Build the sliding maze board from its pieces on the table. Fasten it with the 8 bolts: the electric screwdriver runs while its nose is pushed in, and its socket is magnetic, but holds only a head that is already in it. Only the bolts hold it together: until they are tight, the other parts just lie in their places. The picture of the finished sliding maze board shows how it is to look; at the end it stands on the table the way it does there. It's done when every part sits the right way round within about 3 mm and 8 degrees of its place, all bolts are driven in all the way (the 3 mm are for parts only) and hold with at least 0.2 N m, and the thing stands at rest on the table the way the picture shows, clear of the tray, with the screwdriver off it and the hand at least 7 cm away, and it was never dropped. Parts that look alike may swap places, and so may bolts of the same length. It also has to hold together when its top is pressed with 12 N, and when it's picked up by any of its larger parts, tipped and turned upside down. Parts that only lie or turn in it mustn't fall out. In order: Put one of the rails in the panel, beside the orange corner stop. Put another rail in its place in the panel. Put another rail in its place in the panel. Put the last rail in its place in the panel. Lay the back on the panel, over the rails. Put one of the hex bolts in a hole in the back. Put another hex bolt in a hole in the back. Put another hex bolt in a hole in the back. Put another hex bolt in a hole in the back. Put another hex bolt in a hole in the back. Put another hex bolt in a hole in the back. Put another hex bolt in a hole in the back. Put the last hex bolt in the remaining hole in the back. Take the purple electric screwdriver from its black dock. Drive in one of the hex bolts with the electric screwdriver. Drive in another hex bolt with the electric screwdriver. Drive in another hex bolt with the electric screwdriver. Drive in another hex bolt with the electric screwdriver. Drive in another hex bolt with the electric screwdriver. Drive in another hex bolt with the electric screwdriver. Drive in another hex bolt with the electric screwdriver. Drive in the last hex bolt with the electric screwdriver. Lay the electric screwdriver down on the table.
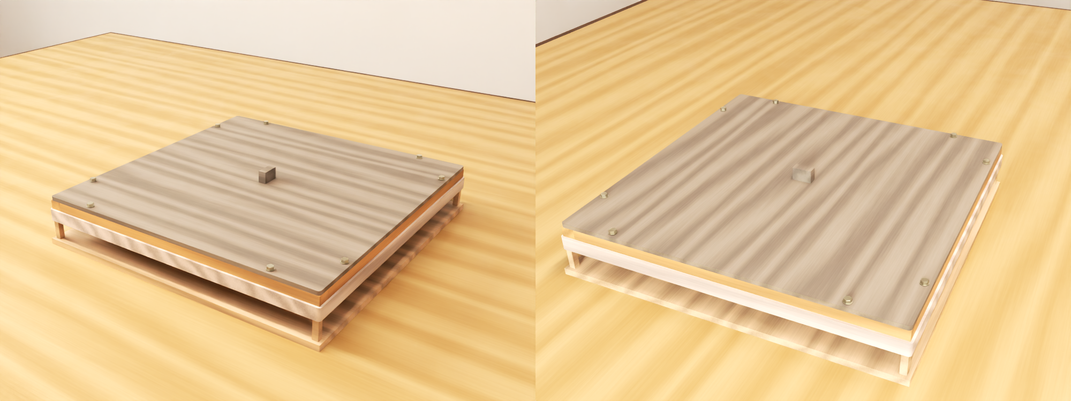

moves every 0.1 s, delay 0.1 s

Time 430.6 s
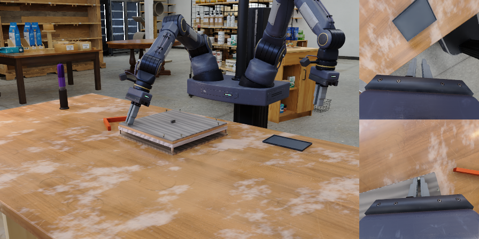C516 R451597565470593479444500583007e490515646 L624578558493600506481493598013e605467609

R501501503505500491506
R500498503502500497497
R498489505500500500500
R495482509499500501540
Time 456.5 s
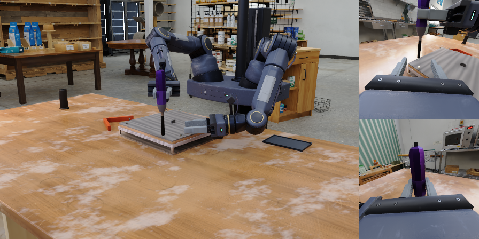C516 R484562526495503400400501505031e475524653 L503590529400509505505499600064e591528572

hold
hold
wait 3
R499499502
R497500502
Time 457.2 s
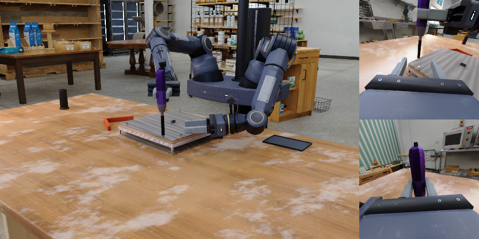C516 R484562526495503400400501505031e475524653 L503590529400509505505499600064e591528572

R496501502
hold
hold
hold
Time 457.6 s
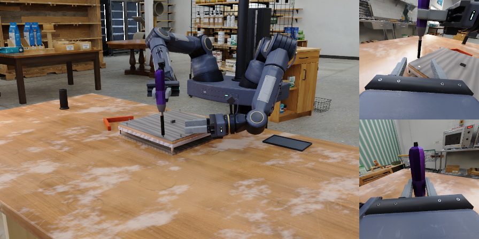C516 R484562526496502400400503504031e474525653 L503590529400509505505499600064e591528572

hold
hold
hold
hold
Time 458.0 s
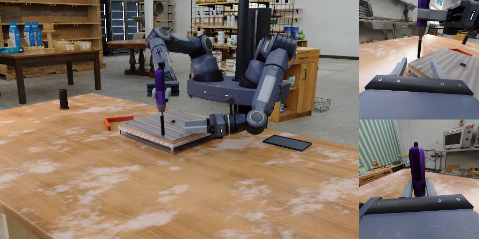C516 R484562526496502400400503504031e474525653 L503590529400509505505499600064e591528572

hold
hold
hold
hold
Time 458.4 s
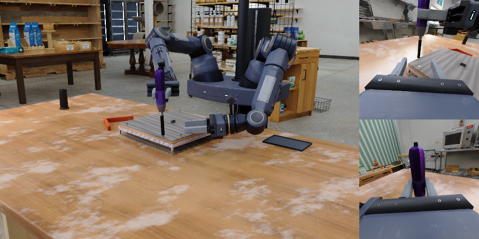C516 R484562526496502400400503504031e474525653 L503590529400509505505499600064e591528572

hold
hold
hold
hold
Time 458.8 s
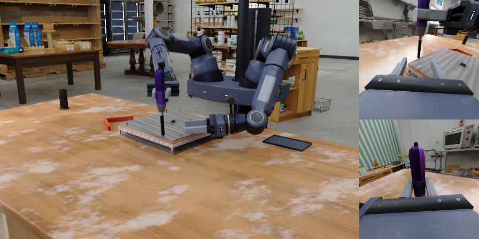C516 R483562526496502400400503504031e474525654 L503590529400509505505499600064e591528572

hold
hold
hold
hold
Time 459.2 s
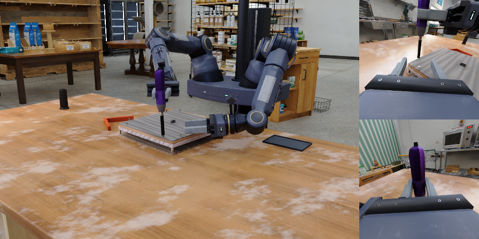C516 R483562526496502400400503504031e474525653 L503590529400509505505499600064e591528572

hold
hold
R498499502
R499498502
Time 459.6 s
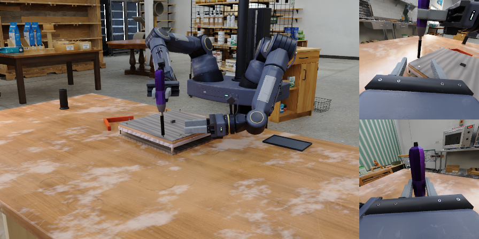C516 R483562526496502400400503504031e474525654 L503590529400509505505499600064e591528572

R499499502
R499500502
hold
hold
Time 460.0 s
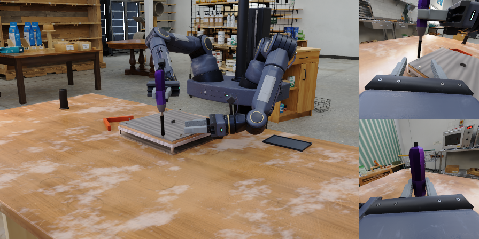C516 R484562526495502400400502505031e474525654 L503590529400509505505499600064e591528572

hold
hold
hold
hold
hold
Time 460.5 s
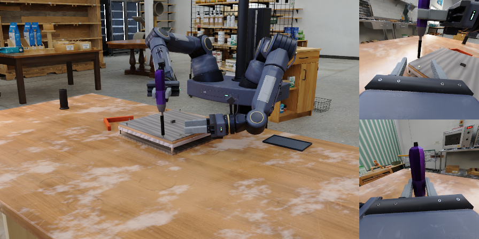C516 R484562526495502400400502505031e474525654 L503590529400509505505499600064e591528572

hold
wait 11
R499501502
R500503502
hold
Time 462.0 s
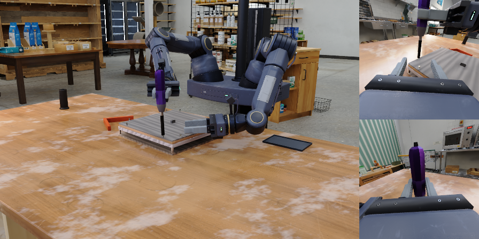C516 R484562526495502400400502505031e474525653 L503590529400509505505499600064e591528572

R500503502
hold
R500503501
R500503502
hold
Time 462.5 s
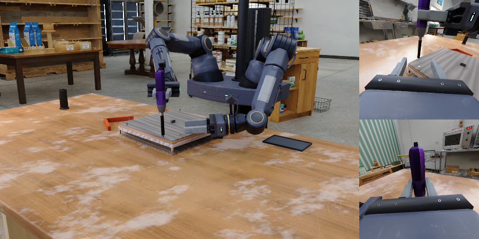C516 R484563526495502400400502505031e474525653 L503590529400509505505499600064e591528572

R499504502
hold
R498503501
R498503500
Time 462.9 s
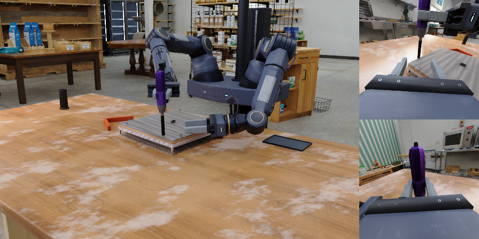C516 R484563526496502400400502504031e474525653 L503590529400509505505499600064e591528572

hold
R499503501
R499503502
hold
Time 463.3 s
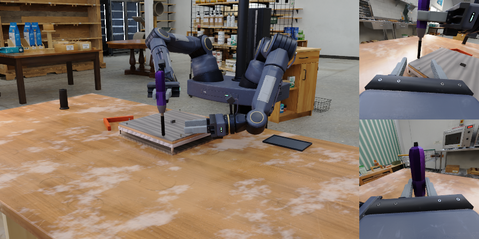C516 R484563526496502400400502504031e474525653 L503590529400509505505499600064e591528572

R498503502
hold
hold
hold
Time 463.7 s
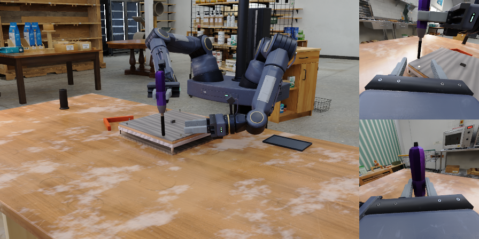C516 R484563526496502400400503504031e474526653 L503590529400509505505499600064e591528572

R498504502
hold
hold
hold
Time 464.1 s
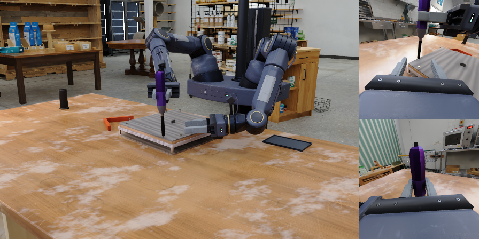C516 R484563526496502400400503504031e474526653 L503590529400509505505499600064e591528572

hold
hold
hold
R499503501
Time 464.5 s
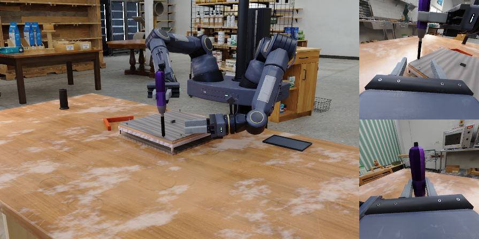C516 R484563526496502400400503504031e474526653 L503590529400509505505499600064e591528572

hold
hold
hold
hold
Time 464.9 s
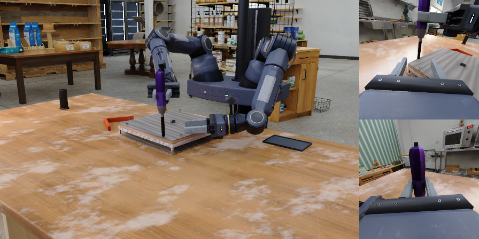C516 R484564526496502400400502504031e474526653 L503590529400509505505499600064e591528572

hold
hold
hold
R499501502
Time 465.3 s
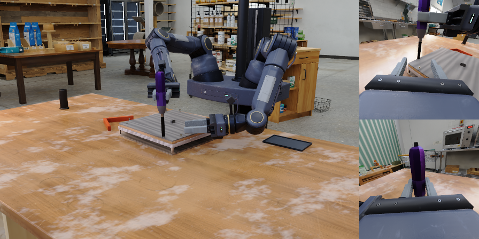C516 R484564526496502400400502504031e474526653 L503590529400509505505499600064e591528572

R499500502
hold
hold
hold
